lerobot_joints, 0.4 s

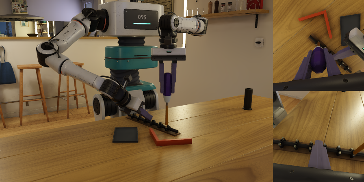R joints 41 52 -74 92 -61 52 -91, 370 -105 38, -14 79 -60, 99 17 0, 0. L joints 84 -7 -87 62 -98 91 39, 478 -90 177, 0 0 -100, -50 -87 0, 31. Torso joints 403. Base. Camera 1261 -707 379, -84 51 -20, 52 86 0
{"right_j1.pos": 41.1, "right_j2.pos": 52.4, "right_j3.pos": -74.1, "right_j4.pos": 91.5, "right_j5.pos": -60.9, "right_j6.pos": 52.1, "right_j7.pos": -90.9, "right_grip.pos": 0, "left_j1.pos": 83.6, "left_j2.pos": -7.2, "left_j3.pos": -86.7, "left_j4.pos": 62.3, "left_j5.pos": -97.6, "left_j6.pos": 90.6, "left_j7.pos": 39.2, "left_grip.pos": 24, "t1.pos": 402.8, "forward.pos": 0.0, "left.pos": 0.0, "turn_left.pos": 0.0}

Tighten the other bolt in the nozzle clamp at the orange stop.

{"right_j1.pos": 41.0, "right_j2.pos": 52.0, "right_j3.pos": -74.6, "right_j4.pos": 91.1, "right_j5.pos": -61.7, "right_j6.pos": 51.7, "right_j7.pos": -90.6, "right_grip.pos": 0, "left_j1.pos": 83.0, "left_j2.pos": -8.1, "left_j3.pos": -87.1, "left_j4.pos": 60.6, "left_j5.pos": -98.0, "left_j6.pos": 89.9, "left_j7.pos": 38.4, "left_grip.pos": 0, "t1.pos": 402.4, "forward.pos": 0.0, "left.pos": 0.0, "turn_left.pos": 0.0}
